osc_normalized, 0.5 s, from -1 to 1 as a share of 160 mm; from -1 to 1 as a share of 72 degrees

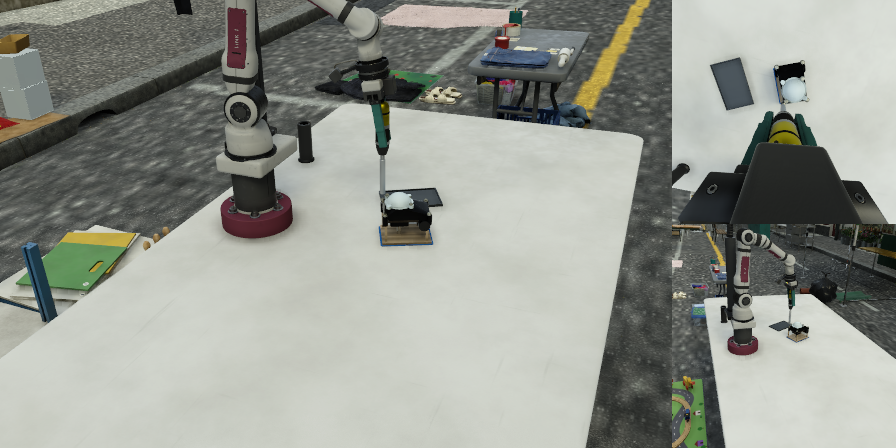R 301 72 987, 15 3 -99, 17 -99 0, 31. Camera 815 -1242 1535, -39 79 -47, 91 42 -4

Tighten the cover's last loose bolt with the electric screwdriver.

[0.010, -0.002, -0.040, 0.000, 0.000, 0.000, 0.99]
